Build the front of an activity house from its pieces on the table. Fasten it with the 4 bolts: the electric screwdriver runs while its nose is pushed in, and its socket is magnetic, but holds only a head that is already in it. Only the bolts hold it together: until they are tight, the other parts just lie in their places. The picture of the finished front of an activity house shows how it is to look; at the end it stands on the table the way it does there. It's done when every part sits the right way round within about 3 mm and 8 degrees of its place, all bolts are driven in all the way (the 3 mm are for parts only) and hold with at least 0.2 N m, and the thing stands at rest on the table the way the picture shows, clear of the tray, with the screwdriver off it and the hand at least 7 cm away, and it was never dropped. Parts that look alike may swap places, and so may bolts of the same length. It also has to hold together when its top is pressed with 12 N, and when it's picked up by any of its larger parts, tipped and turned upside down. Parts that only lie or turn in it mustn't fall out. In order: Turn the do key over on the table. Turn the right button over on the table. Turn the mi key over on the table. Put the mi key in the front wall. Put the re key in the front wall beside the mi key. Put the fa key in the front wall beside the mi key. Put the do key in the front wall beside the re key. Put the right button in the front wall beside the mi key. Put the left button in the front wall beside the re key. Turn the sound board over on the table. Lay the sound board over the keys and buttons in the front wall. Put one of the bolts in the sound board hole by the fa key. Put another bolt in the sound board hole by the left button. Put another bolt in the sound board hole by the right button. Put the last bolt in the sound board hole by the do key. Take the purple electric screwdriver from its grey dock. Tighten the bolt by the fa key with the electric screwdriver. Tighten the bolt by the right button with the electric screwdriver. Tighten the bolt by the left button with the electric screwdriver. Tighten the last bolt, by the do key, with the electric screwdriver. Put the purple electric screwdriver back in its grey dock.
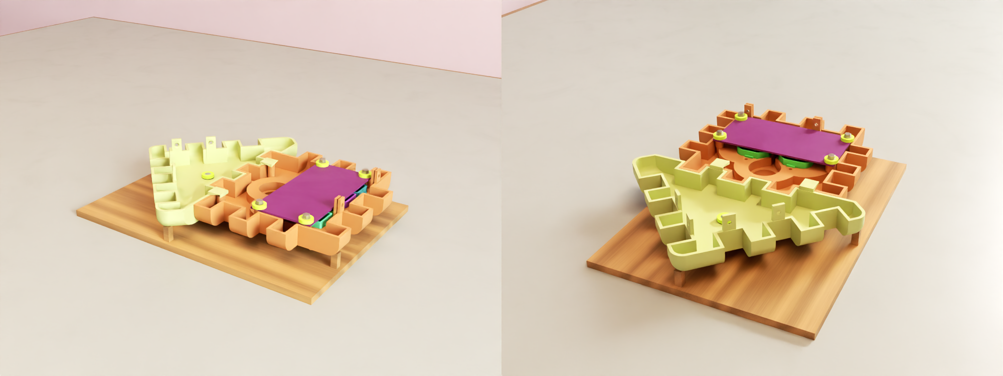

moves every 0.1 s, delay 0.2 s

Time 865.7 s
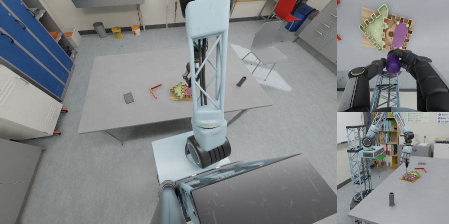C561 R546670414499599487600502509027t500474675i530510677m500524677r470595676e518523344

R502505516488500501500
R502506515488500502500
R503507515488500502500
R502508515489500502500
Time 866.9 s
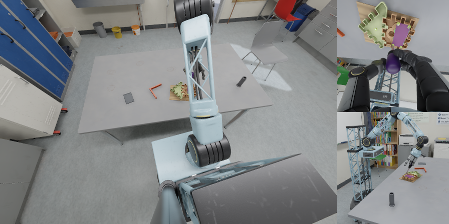C561 R547671427494589455599510507027t500474675i530510677m500524677r470595676e520543367

hold
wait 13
R500498501
R500497501502500500500
R499495502506500499500
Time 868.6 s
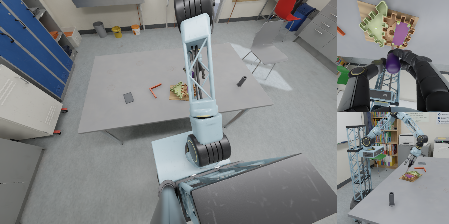C561 R547670427494589455599510507027t500474675i530510677m500524677r470595676e520543367

R499493503511500498500
R499491505516500497500
R500489507520500497500
R500489508520500497500
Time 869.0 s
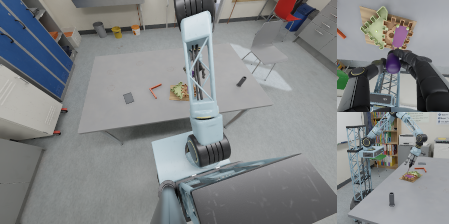C561 R547668428496594466599507508027t500474675i530510677m500524677r470595676e519536360

R500491507518500497500
R498495505513500497500i500487494
R499496503509500498500
R499497502
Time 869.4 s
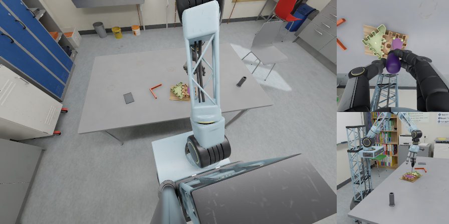C561 R547665432500600493600501509027t500474675i530510677m500524677r470595676e518526348

R500499500502500500500
hold
hold
R500498500
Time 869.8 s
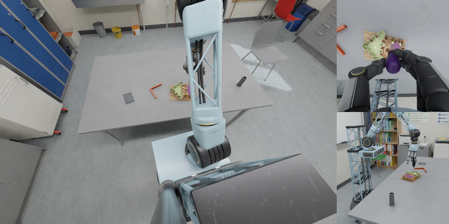C561 R546664433501600499600499509027t500474675i530510677m500524677r470595676e518525346

hold
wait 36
R500500501
R500501502
R500503504
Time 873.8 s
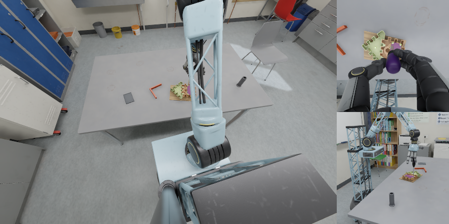C561 R546664433501600499600499509027t500474675i530510677m500524677r470595676e518525346

R500504506
R500504506
R500503505
R500501503
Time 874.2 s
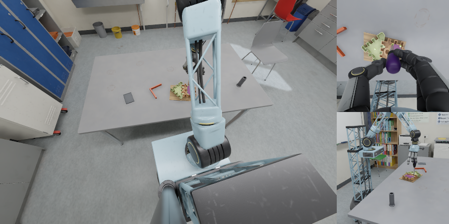C561 R546666435501600499600499509027t500474675i530510677m500524677r470595676e518527348

hold
hold
R501499500
hold
R500499500
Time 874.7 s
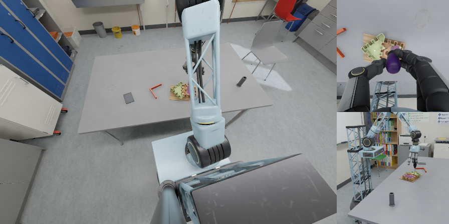C561 R546667436501600499600499509027t500474675i530510677m500524677r470595676e518527349

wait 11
R500500500
R500501500
hold
R501500500
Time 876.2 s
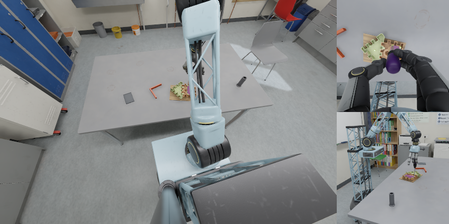C561 R547667436501600499600499509027t500474675i530510677m500524677r470595676e518527350

R501500500
R501501500
hold
R500500500
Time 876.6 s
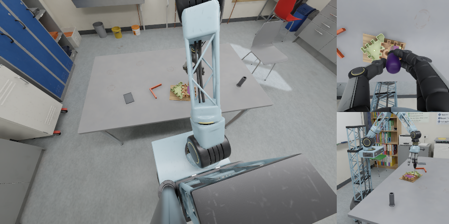C561 R547668436501600499600499509027t500474675i530510677m500524677r470595676e518528350

R500499500
hold
hold
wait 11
R500500500
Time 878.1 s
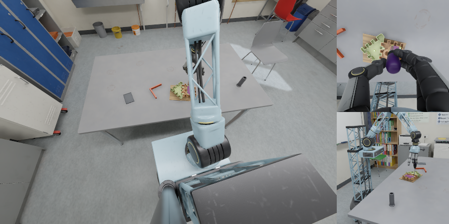C561 R547668436501600499600499509027t500474675i530510677m500524677r470595676e518528350

R500503500
R500505500
R500505500
hold
R500504499
hold
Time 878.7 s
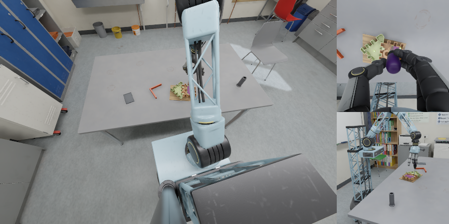C561 R547669436501600499600499509027t500475675i530510677m500524677r470595676e518528351

hold
R500504499m500478492
hold
R500504500
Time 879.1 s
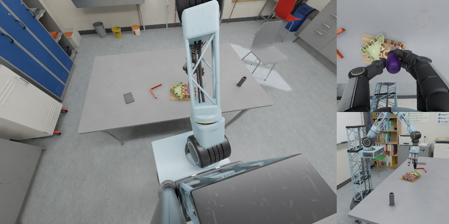C561 R547669436501600499600499509027t500475675i530510677m500524677r470595676e518528351

R500504500
hold
R500505499
hold
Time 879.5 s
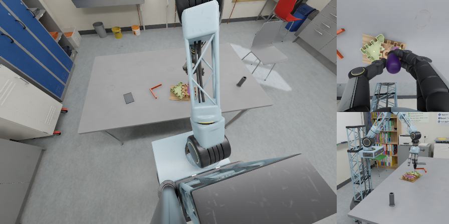C561 R547669436501600499600499509026t500475675i530510677m500524677r470595676e518528351

hold
hold
hold
hold
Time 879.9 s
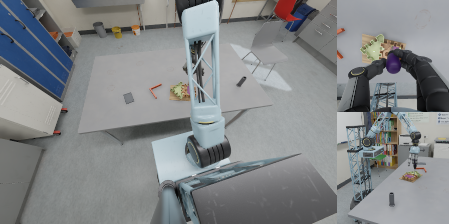C561 R547670436501600499600499509026t500475675i530510677m500524677r470595676e518528351

R500505499
hold
hold
hold
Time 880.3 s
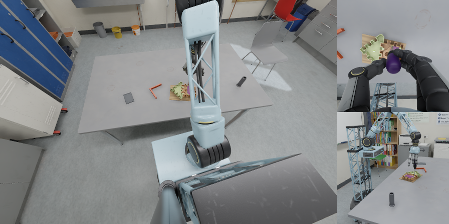C561 R547670436501600499600499509026t500475675i530510677m500524677r470595676e518528351

hold
hold
R500505500
hold
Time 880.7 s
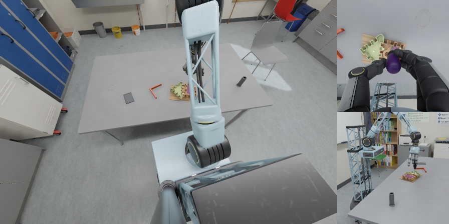C561 R547670436501600499600499509026t500475675i530510677m500524677r470595676e518528351

hold
R500504499
hold
R500504499
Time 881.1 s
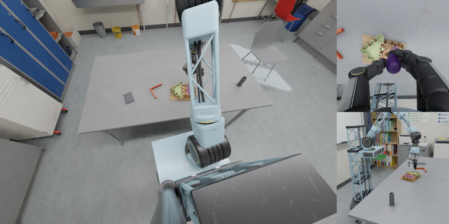C561 R547670437501600499600499509026t500475675i530510677m500525677r470595676e518529351

R500505499
hold
hold
hold
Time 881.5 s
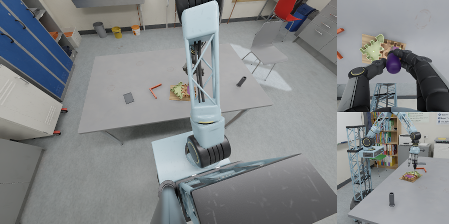C561 R547670436501600499600499510026t500475675i530510677m500525677r470595676e518529351

hold
hold
hold
hold
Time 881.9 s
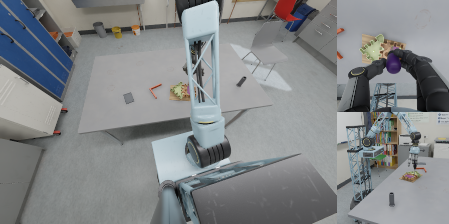C561 R547670436501600499600499509026t500475675i530510677m500525677r470595676e518529351

hold
hold
hold
hold
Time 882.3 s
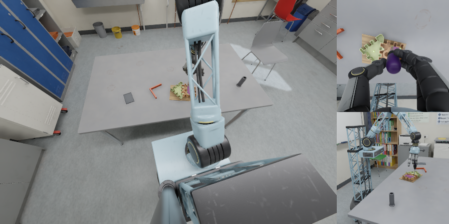C561 R547670436501600499600499509026t500475675i530510677m500525677r470595676e518529351

hold
hold
Re508500502
hold
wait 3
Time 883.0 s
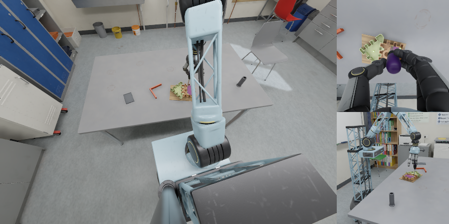C561 R547670436501600499600499509026t500475675i530510677m500525677r470595676e520528351

hold
hold
R502504499500500501500
R506504498500500504500
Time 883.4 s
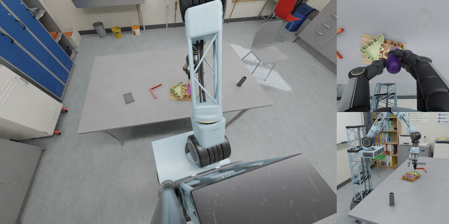C561 R547670436501600499600499509026t500475675i530510677m500525677r470595676e520528351

R510503498501500507500
R513503497501500509500
R515503497501500511500
R516504498501500512500
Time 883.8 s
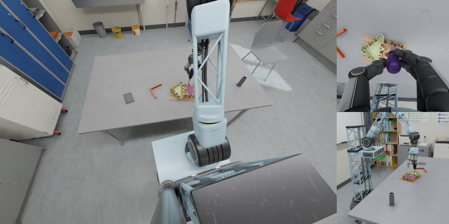C561 R550670436492600501599508510026t500475675i530510677m500525677r470595676e527527351

R517505498501500512500
R516507497502500511500
R516507496502501511500
R516507496501501512500
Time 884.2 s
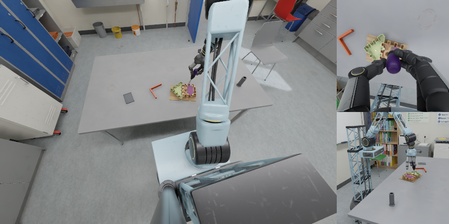C561 R557671435476597503597524510026t500475675i530510677m500525677r470595676e541527353

R515507497501500511500
R512507498501500510500
R508504498501500508500m500477491
R504500499
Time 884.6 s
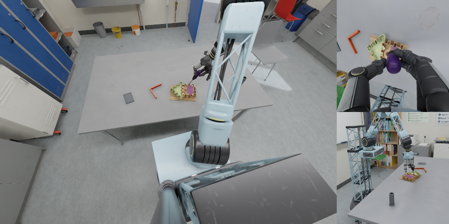C561 R563673434461592505592538510027t500475675i530510677m500525677r470595676e553530355

R501497499
R500494499
R501493499
R501495500
